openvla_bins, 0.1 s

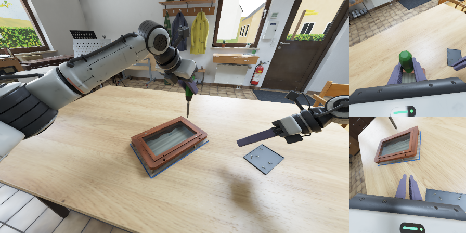R 251 98 467, -67 44 60, 71 13 70, 10. L 68 -110 514, 45 29 84, 77 35 -54, 30. Base. Camera 445, 0 -84 -55

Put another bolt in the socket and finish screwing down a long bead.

136 132 131 105 157 128 20 118 126 143 128 128 128 0 128 128 128
